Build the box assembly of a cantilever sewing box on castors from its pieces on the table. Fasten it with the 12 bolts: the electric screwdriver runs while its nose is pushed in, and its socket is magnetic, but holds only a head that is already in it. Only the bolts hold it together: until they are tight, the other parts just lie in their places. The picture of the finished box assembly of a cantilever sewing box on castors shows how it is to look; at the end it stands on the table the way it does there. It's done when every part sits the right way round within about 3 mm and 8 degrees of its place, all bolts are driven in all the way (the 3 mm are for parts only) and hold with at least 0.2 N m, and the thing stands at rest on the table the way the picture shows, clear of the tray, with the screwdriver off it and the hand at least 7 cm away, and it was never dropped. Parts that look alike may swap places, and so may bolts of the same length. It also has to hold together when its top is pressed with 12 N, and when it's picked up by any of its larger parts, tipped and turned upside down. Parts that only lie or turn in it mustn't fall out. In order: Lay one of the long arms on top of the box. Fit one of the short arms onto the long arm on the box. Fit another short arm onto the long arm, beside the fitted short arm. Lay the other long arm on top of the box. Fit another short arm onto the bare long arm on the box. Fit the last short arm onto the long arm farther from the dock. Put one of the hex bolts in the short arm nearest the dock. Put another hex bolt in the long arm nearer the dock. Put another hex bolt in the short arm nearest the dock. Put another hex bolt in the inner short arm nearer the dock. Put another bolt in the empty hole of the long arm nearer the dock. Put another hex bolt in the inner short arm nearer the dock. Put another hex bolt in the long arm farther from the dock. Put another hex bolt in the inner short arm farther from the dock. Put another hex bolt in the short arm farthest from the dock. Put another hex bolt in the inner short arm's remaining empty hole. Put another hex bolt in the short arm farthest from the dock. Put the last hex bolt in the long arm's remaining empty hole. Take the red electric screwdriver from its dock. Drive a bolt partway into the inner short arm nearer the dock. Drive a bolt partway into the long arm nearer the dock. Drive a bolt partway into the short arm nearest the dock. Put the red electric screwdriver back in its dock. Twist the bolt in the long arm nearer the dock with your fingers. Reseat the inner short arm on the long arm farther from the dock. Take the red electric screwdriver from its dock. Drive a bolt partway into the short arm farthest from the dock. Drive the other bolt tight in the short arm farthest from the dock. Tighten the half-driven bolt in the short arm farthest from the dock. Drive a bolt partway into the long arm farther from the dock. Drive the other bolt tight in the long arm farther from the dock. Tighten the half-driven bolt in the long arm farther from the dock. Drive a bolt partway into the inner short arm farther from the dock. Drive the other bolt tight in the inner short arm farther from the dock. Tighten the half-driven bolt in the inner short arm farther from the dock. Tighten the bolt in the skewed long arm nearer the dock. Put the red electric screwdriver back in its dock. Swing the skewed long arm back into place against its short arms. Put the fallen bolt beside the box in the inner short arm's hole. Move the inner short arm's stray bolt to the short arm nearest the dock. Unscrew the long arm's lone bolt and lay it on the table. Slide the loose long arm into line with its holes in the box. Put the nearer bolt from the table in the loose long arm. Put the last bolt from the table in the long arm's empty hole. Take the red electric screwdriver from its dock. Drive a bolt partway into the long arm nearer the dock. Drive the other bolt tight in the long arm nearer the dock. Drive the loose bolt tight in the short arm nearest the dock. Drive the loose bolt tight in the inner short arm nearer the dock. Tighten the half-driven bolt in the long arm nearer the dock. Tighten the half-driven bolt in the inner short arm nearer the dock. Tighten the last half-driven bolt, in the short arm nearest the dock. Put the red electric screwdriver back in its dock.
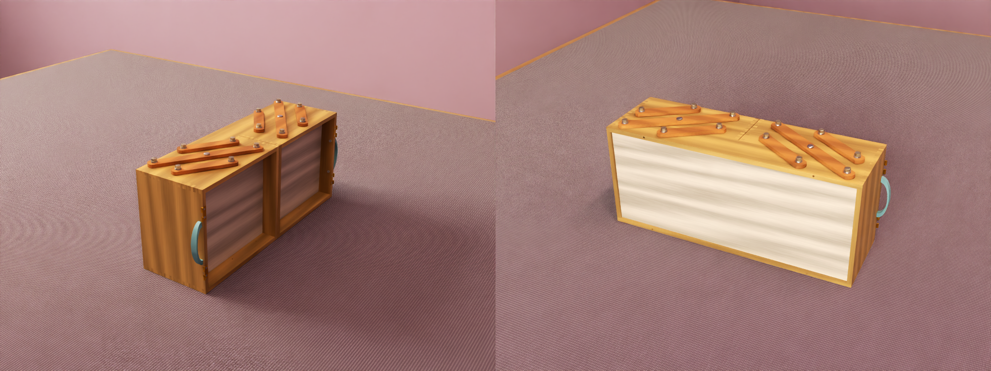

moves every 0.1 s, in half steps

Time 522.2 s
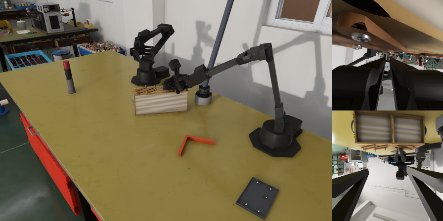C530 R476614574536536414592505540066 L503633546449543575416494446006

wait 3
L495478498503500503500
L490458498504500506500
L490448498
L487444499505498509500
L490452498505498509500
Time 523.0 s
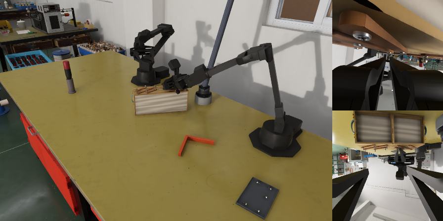C530 R476614574536536414592505540066 L503633546450544575416495446006

L490464498503498508500
L492476499502500505500
L495486498
L496490498
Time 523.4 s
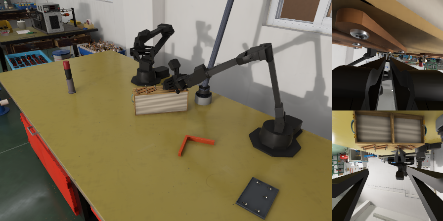C530 R476614574536536414592505540066 L502633546449543575416494446006

L496494498
hold
hold
hold
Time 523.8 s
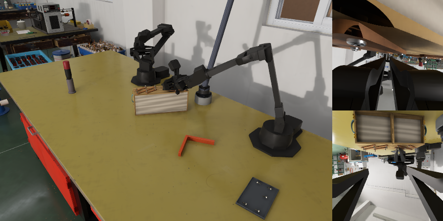C530 R476614574536536414592505540066 L502634546449543575416494446006

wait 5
L498490499
L499490502
L502492505
L503494508501502503500
L504494511
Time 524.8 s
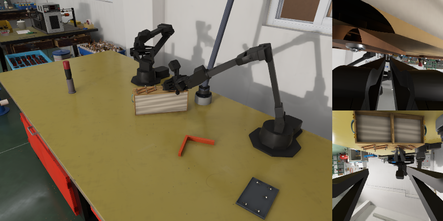C530 R476614574536536414592505540066 L502634546449543575416494446006

L506494511
hold
L506492511
hold
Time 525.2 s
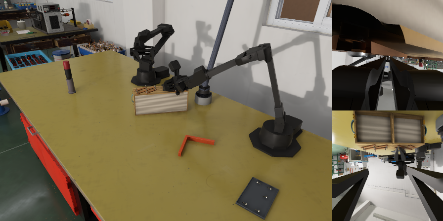C530 R476614574536536414592505540066 L503635546449543575416494447006

hold
hold
hold
hold
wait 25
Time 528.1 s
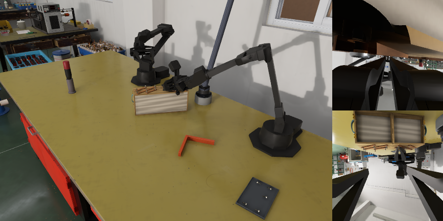C530 R476614574536536414592505540066 L503635547449543575416494446006

L502490505501502503509
hold
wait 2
L502484505
L502472501
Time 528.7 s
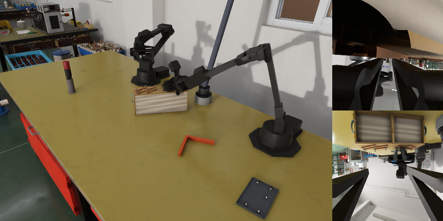C530 R476614574536536414592505540066 L503635547449543575416494447015

L502460495504500506500
L503448488
L505438478506498507500
L507432464507494503500
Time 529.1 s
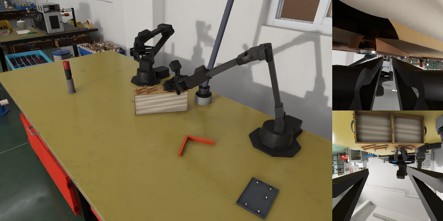C530 R476614574536536414592505540066 L504634546450543575415494447015

L510434448508490497496
L513440427511484490500
L515446408512478483500
L517454387515470476506
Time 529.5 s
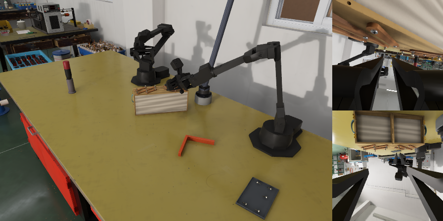C530 R476614574536536414592505540066 L506630537448544573419503441015

L522462372515466472500
L527474361516462468500
L531482356515460465500
L536490356516458463500
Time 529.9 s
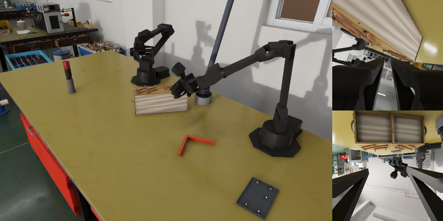C530 R476614574536536414592505540066 L510629516443550565436524427011

L540494362516458463500
L544498366518456464500
L547502370518456464500
L548504368518454464500
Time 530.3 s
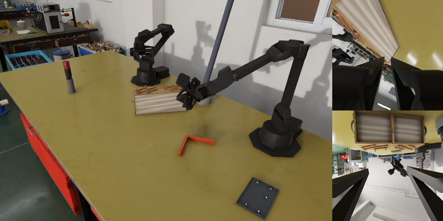C530 R476614574536536414592505540066 L517631495441558556464544418011

L551504367516454463500
L552508368516452463500
L556510369516450463500
L557512372516448463500
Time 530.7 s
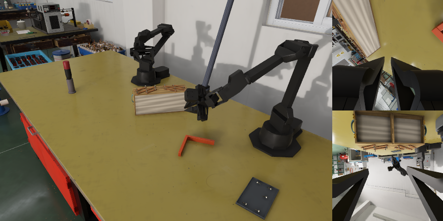C530 R476614574536536414592505540066 L525635474442566547499557418011

L558512375515448465500
L561512374515446465500
L564514375515444465500
L565514374516442463500
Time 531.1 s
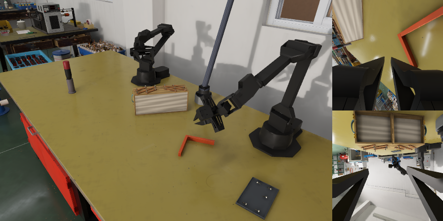C530 R476614574536536414592505540066 L533638457444574538532561427011

L565514374515442465500
L564514375515440465500
L564514375515438467500
L566516376515436467500
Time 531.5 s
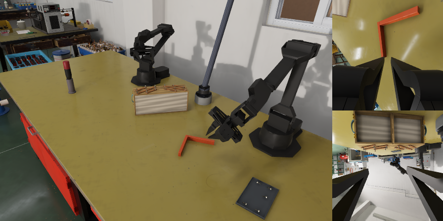C530 R476614574536536414592505540066 L544643437451582528566556450011

L570516378513434466500
L575514380513432466500
L578512384513432466500
L582510385513430466500
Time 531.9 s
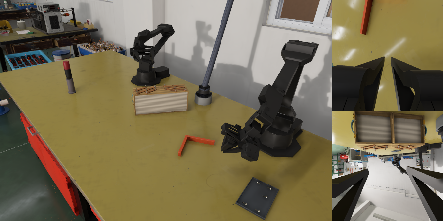C530 R476614574536536414592505540066 L558647417461590518591541490011

L585510387511428465500
L585510387510426467500
L586512390508424467500
L586512391508424467500
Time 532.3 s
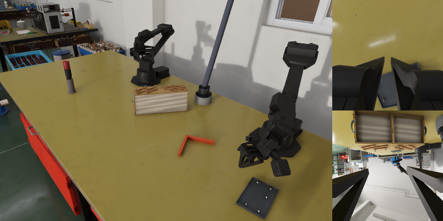C530 R476614574536536414592505540066 L572651401474596512592521532011

L585514398506428468500
L576518407504436471500
L566522420502446477500
L548524441501458483500
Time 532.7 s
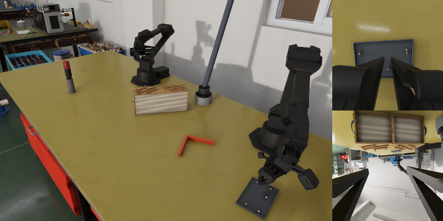C530 R476614574536536414592505540066 L584654389486598510578505562011

L534522458500472489500
L518516469498484495500
L509508475
L503500479
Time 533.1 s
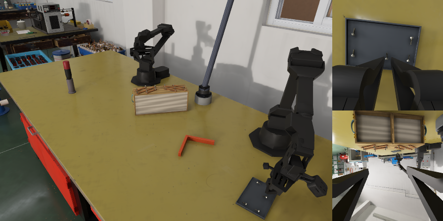C530 R476614574536536414592505540066 L589660384491599511568498574011

L499494482493496501500
hold
hold
hold
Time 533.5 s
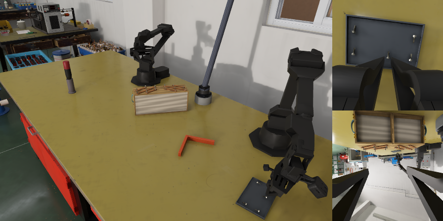C530 R476614574536536414592505540066 L589660383491599510567499574011

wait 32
L500492491497498501500
L497498497497500501500
L496506500
L494514504500502500500
L494520508
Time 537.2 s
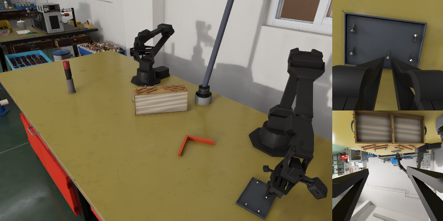C530 R476614574536536414592505540066 L589662383491599510567499574011

L491520509
L492516508
L494512504
L495506502499502502500
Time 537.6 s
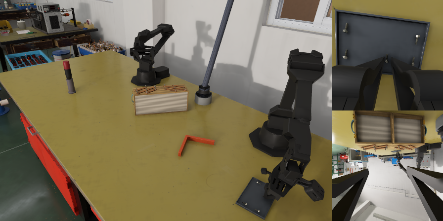C530 R476614574536536414592505540066 L589665385491599510567498574011

hold
hold
hold
L496500500500502500496
hold
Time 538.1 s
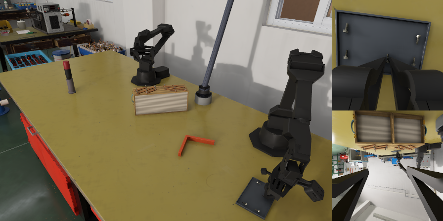C530 R476614574536536414592505540066 L589665384491599510567499574007

hold
hold
L497500501500502500497
hold
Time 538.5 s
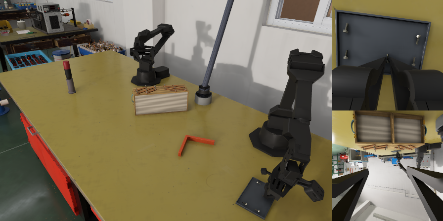C530 R476614574536536414592505540066 L589665384491599510568499574006

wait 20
L496492498499502502500
L494480493495502502500
L491468491
L488458492492504503500
L479448497490510507500
L468444508489520510500
